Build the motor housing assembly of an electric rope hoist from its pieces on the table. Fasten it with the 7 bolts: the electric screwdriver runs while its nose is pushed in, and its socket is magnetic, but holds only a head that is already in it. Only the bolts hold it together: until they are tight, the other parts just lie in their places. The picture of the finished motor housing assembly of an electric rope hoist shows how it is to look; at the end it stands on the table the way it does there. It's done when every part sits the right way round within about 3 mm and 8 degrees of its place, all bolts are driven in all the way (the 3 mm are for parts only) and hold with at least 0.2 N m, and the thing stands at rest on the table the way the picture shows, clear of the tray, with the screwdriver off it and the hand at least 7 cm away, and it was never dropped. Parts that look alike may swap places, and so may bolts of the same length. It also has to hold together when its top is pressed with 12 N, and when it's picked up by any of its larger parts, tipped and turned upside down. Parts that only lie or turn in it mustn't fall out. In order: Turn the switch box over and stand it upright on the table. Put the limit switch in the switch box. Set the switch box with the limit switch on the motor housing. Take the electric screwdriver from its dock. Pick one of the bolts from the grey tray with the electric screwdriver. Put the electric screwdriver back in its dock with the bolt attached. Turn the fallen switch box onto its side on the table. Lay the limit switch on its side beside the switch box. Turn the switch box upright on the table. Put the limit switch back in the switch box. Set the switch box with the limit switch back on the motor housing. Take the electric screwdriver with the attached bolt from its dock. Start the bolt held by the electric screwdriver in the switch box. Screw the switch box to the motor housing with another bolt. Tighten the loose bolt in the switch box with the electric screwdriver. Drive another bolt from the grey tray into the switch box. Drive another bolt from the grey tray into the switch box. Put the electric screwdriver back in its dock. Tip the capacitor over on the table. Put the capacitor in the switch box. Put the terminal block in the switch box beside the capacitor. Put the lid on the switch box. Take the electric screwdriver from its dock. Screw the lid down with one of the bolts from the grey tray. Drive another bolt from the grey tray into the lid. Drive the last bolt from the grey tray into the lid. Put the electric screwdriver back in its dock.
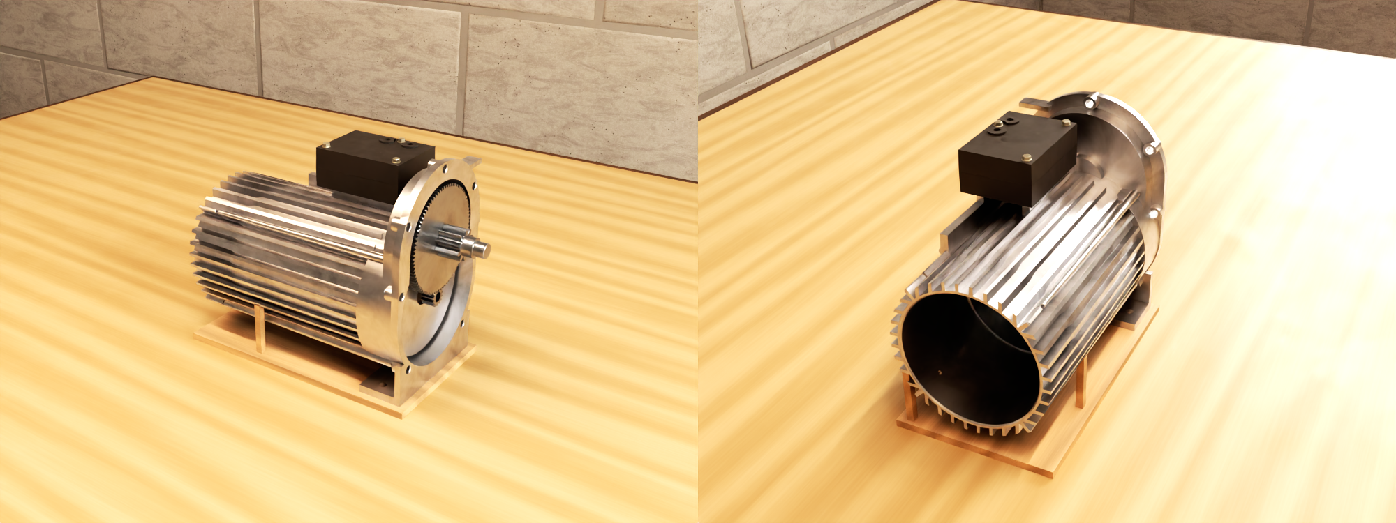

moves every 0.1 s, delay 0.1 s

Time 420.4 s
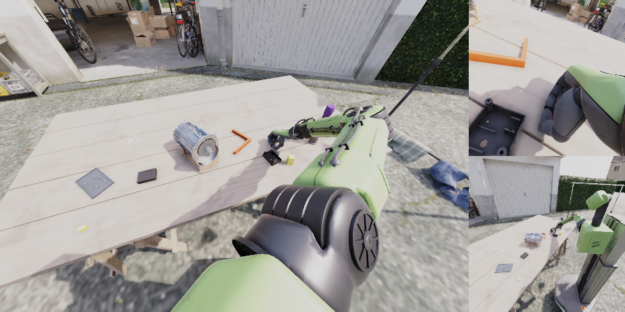C550 R548654396467594490454493589000t518535607i519556608m507544574r490540566e581564327 E452550

Rt500500499i501498499r500500499
R500500501t500502498i501496498m500500497r500500497
Ri501495497
R500500500501500500500t500504498i500495498m500500497r500500497
Rt500505498m500500497r500500497
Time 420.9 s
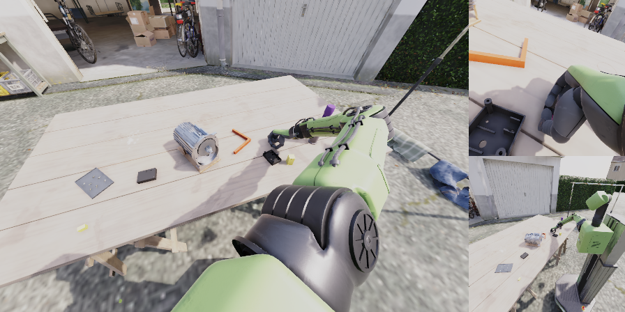C550 R548653396466594489454494589000t518535606i519555608m507544572r490540564e581564327 E452550

Ri501495498m500500497r500500497
Rm500500497r500500497
Rm500500497r500501497
R500499500t501504498m500500497
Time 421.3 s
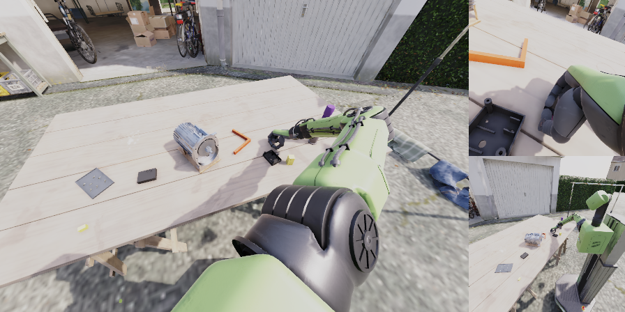C550 R548654396467594490454493588000t518535606i519555608m507544568r490540560e581565327 E452550

R500497500499499501500m500500497r500501498
R500494500498498501500i501496498m500501498r500501499
R500489501497497502500t500504498r500501499
R500483501495496503500r500501500
